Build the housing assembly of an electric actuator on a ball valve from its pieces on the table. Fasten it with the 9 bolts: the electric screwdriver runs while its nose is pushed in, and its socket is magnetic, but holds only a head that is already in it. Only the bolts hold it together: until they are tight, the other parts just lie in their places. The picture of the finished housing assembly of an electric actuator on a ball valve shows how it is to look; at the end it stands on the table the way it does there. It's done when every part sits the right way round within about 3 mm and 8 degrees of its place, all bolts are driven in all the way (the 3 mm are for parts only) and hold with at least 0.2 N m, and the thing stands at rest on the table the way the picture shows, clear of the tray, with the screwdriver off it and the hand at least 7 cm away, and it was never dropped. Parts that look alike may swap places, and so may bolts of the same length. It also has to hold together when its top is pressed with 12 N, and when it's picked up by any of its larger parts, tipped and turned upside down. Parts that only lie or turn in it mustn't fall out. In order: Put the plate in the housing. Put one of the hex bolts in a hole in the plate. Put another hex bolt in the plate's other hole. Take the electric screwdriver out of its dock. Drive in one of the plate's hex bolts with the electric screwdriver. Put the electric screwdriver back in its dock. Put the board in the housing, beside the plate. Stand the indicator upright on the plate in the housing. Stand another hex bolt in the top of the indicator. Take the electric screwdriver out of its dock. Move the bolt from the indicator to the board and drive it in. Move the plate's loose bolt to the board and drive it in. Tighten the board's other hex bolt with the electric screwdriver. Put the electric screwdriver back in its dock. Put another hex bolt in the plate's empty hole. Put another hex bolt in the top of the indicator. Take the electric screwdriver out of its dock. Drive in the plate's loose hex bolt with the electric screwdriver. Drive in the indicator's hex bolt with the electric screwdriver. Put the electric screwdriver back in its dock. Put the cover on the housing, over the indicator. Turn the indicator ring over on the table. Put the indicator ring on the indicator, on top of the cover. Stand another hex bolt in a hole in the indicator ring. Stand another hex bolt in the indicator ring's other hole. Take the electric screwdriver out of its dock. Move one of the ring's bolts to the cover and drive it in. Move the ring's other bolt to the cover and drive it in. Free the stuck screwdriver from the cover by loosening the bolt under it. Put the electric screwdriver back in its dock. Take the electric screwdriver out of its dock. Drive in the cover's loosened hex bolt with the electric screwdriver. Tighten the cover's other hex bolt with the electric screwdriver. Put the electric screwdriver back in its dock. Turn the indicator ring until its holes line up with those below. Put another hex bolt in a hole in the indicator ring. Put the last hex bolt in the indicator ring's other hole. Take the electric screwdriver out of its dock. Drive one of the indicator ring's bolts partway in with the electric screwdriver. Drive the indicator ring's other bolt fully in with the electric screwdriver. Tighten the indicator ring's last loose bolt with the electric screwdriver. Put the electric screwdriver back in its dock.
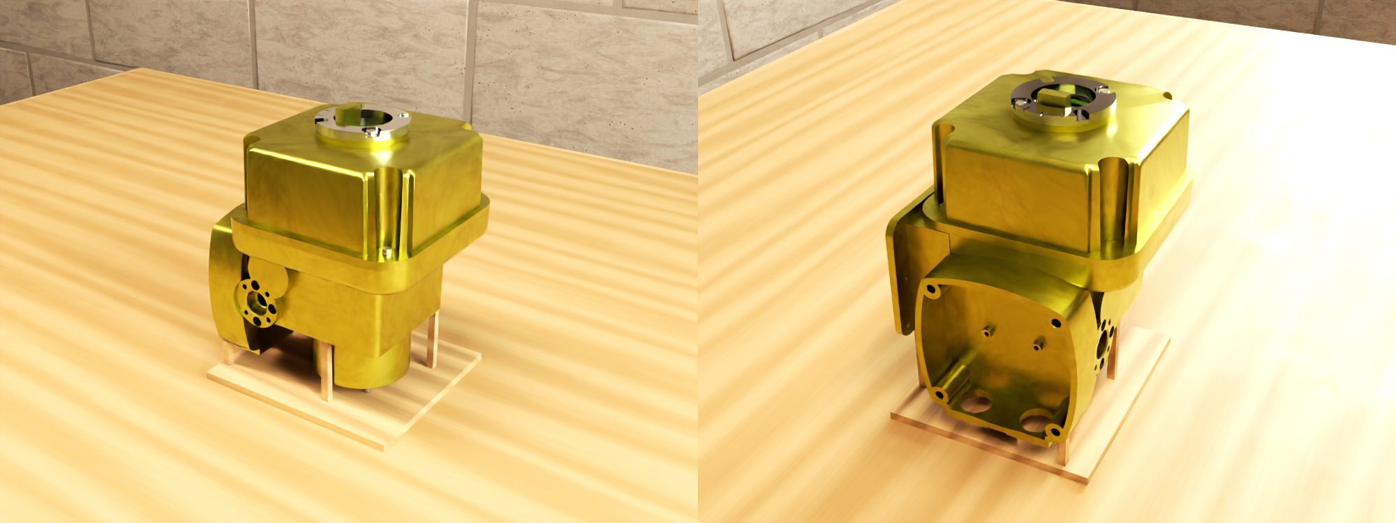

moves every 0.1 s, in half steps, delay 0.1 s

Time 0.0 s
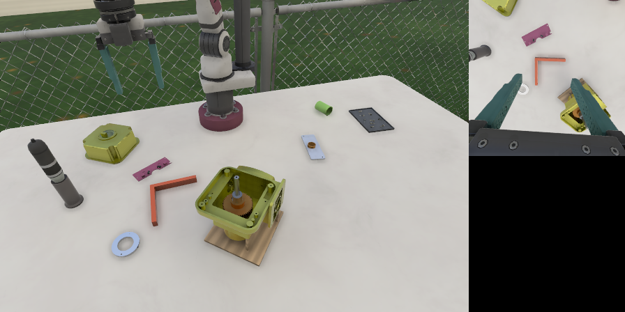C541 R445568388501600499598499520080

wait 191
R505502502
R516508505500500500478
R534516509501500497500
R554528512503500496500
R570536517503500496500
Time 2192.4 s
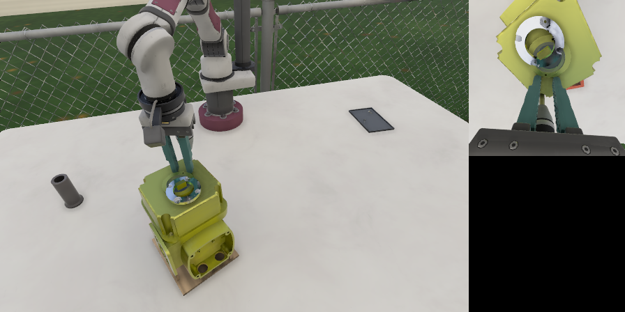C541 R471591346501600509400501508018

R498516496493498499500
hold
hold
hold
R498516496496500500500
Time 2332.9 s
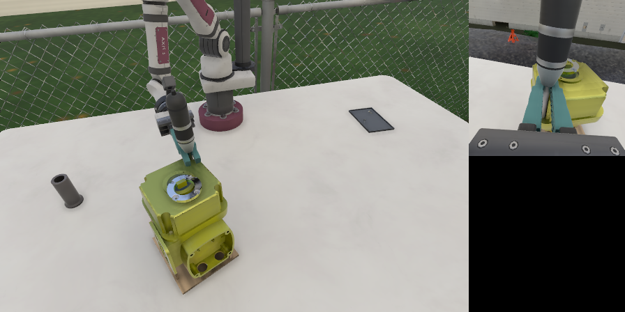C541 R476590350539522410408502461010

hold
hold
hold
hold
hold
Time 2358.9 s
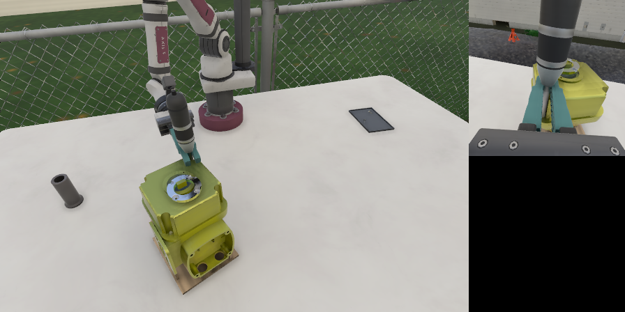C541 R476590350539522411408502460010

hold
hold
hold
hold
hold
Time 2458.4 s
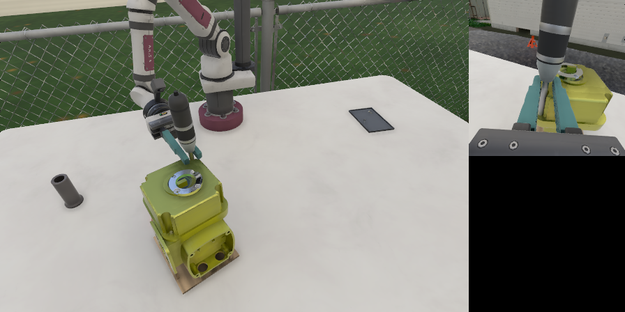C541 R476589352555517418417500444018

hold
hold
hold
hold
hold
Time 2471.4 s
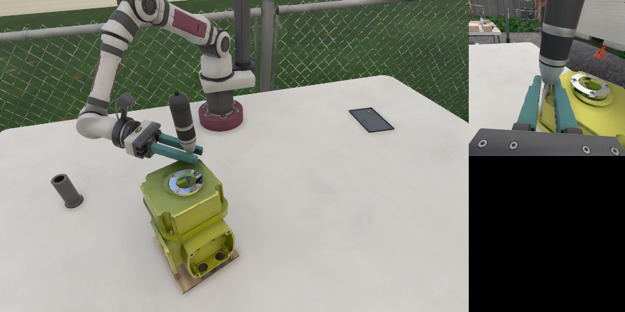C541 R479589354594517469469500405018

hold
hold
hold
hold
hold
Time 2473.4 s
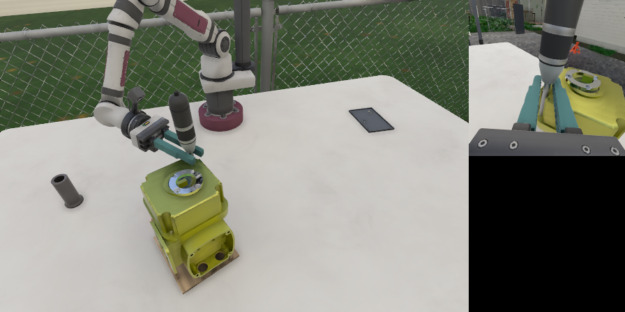C541 R478589353581516443442500418018

R494502497499536498500
R495500496500536500500
R495500496500536500500
R496500497500536500500
R496500497500536500500
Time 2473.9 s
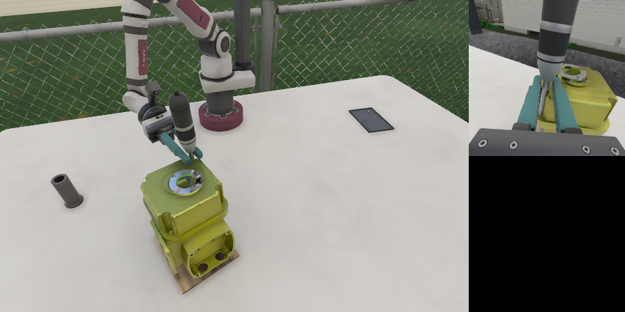C541 R476590352558515420419500442018

R495500498500538500500
R495500498500538500500
R495500498500534500500
R496500500500522500500
hold
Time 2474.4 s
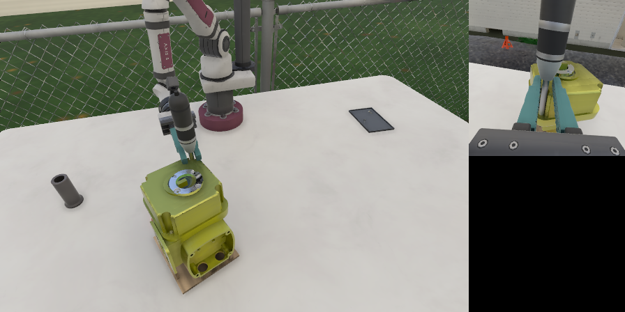C541 R475590352531515406405500469018

hold
hold
hold
hold
hold
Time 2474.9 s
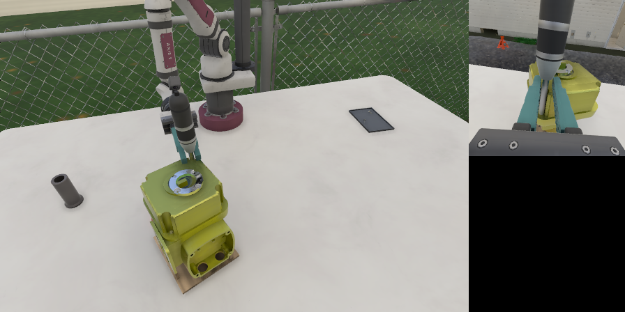C541 R475590352531515406405500469018

hold
hold
hold
hold
R502500499
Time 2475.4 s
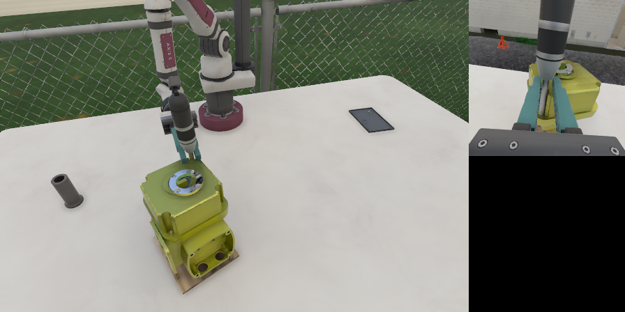C541 R475590352531515406405500469018

R504498500500500500482
hold
hold
hold
hold
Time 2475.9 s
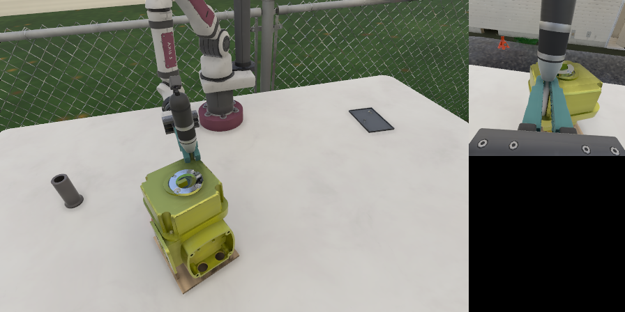C541 R476590352531515406405501469010

hold
hold
hold
hold
hold
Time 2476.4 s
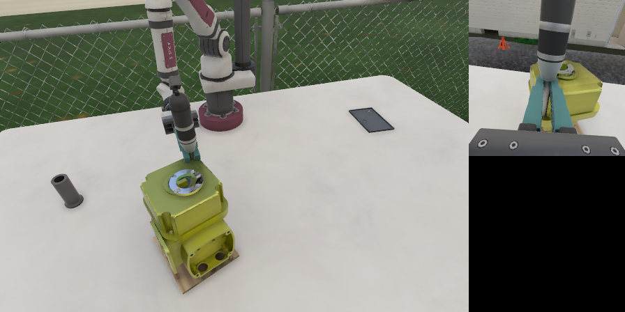C541 R476590352531515406405501469010

hold
hold
R500500500498498501500
R500500500498492501500
R500500500499490503500
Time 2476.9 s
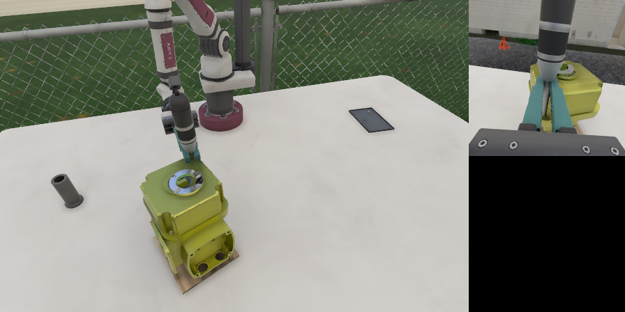C541 R476590352533515407406501466010

R500500500499490503500
R500500500499490503500
R500500500499490503500
R500500500499488503500
R500500500499488503500
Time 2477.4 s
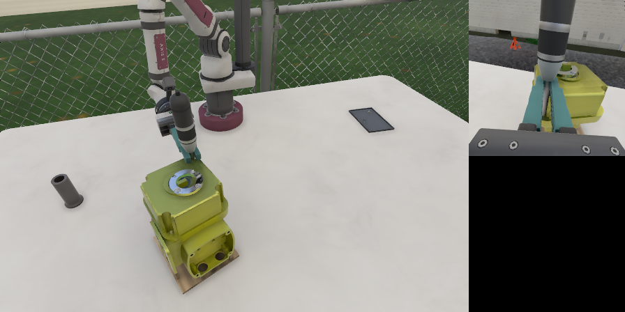C541 R476590352543515411410501457009

R500500500498490501500
R500500500496490502500
R500500500499488503500
R500500500499488503500
R500500500497488504500
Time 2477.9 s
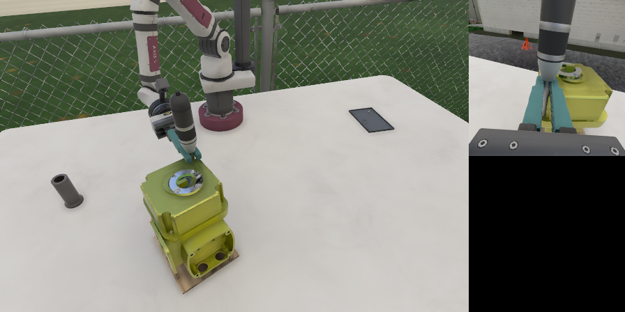C541 R476590352552515416415502448009

R500500500497488504500
R500500500499490503500
R500500500499490503500
R500500500497490504500
R500500500497488504500
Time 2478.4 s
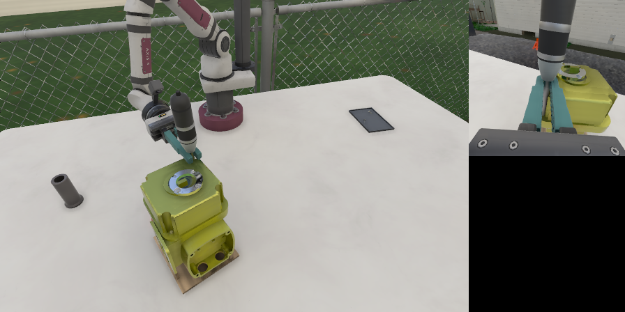C541 R477590352560515422421502439009

R500498500497488504500
R502498499499490503500
R502498499496490502500
R502498499496488502500
R502498499496488502500
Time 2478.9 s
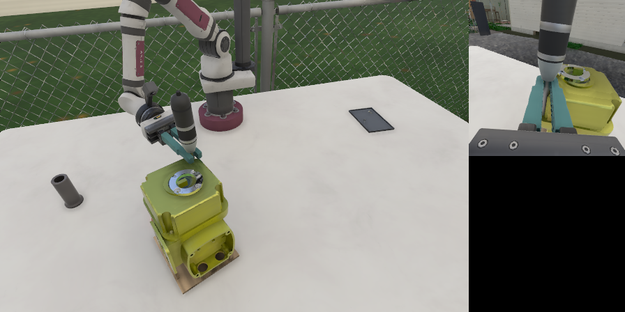C541 R477590353569515429428502431010

R502498499496490502500
R502498499496490502500
R502498499498488501500
R502498499496488502500
R502500499496490502500
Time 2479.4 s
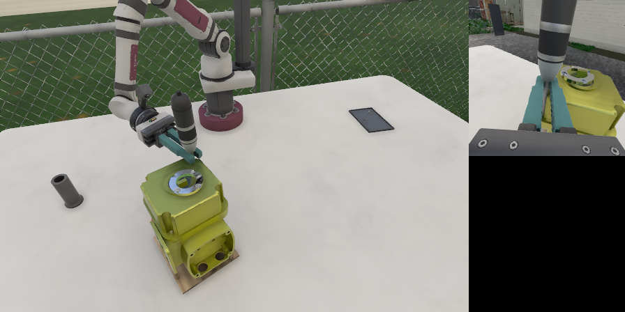C541 R478590353576515436435502424010

R502500499496490502500
R502500499496488502500
R502498499497488504500
R502498499497490504500
R502498499496490502500
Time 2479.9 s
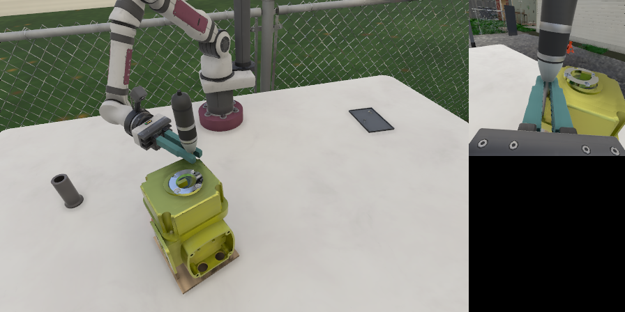C541 R478589353582515445444502417010

R502498499496488502500
R503498501496488502500
R503498501496490502500
R503498501496490502500
R503498501496488502500
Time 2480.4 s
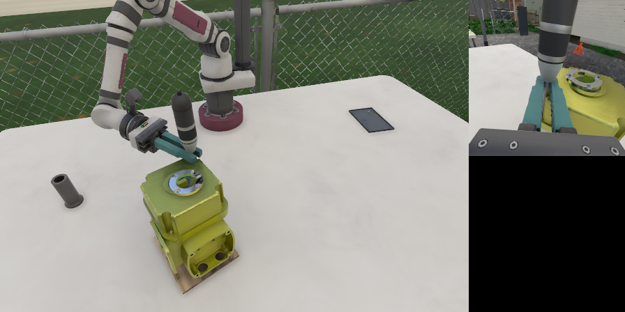C541 R478589354587515453452502412010

R503500501496488500500
R503500501496488500500
R504500498496488502500
R504500500496488502500
R502500499496490502500
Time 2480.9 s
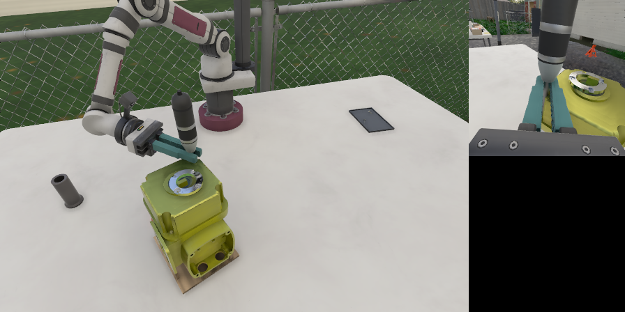C541 R478589354592515463463502407010

R503500501496490502500
R502500499496490502500
R504500498496488500500
R503500501496488500500
R503500501496490500500
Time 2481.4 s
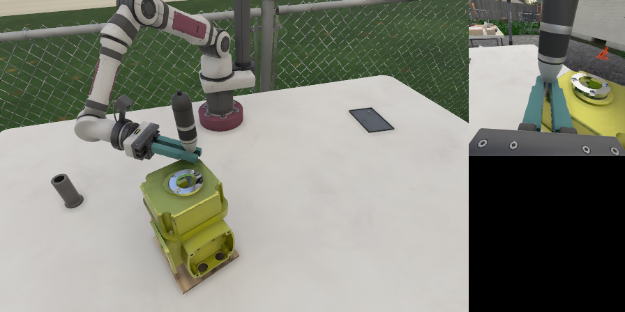C541 R479589354595515473473502404010

R503500501496492502500
hold
hold
hold
hold
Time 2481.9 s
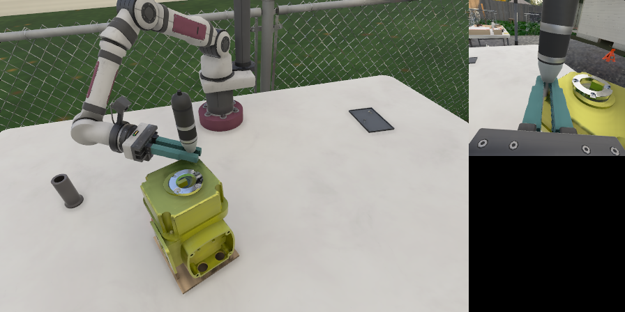C541 R479589355596515476476502403010

hold
hold
hold
hold
R502500499496500500515
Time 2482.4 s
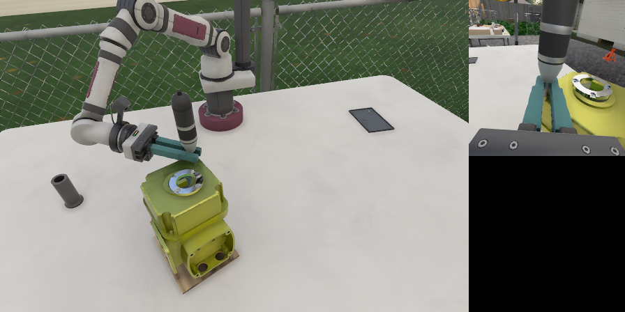C541 R479589355596515477476502403010

R502500499496500500507
hold
R502500499496500502500
hold
hold
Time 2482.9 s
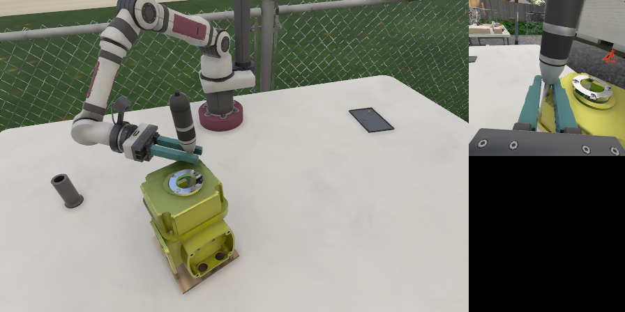C541 R479589354596515476476500403017

hold
hold
hold
hold
R500500500500502500500
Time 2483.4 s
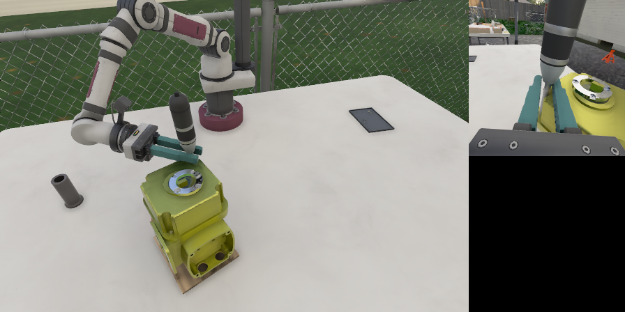C541 R479589354596515476476500403017

R499502498500514500500
R500500496500526500500
R497500495500534500500
R497500495500536500500
R497500495500534500500
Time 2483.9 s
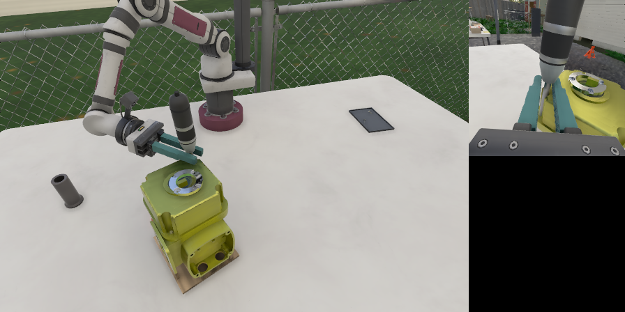C541 R478590353588515455455500411017

R497498495500534500500
R495500496500534500500
R495500496500534500500
R496500497500534500500
R496500497500534500500
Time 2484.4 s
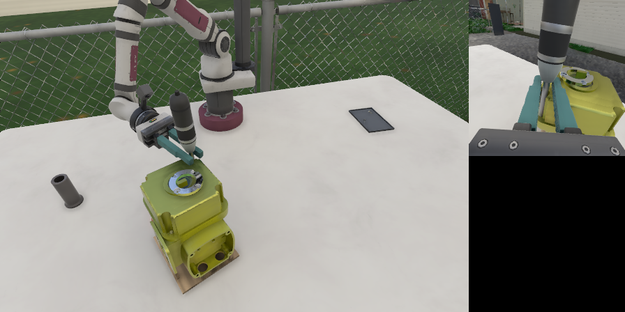C541 R477589352570514430429500430017

R496500497500534500500
R496500497500534500500
R496500497502534499500
R496500497502534499500
R495500498500534500500
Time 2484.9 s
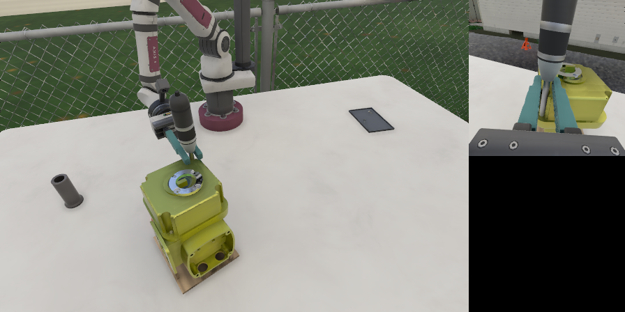C541 R476590352545515412411501455017

R496502500500532500500
R496500500500520500500
hold
hold
R502500499500500500500
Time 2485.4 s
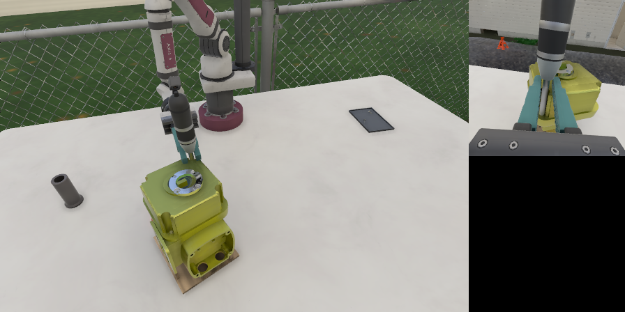C541 R475590352531515406405501469017

hold
hold
hold
hold
hold
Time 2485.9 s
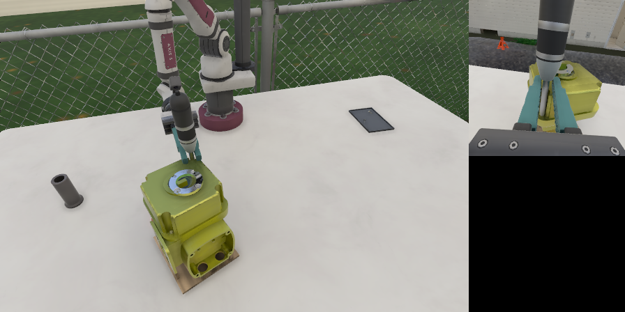C541 R475590352530515406405500469017

hold
hold
hold
hold
R500498500500500500483
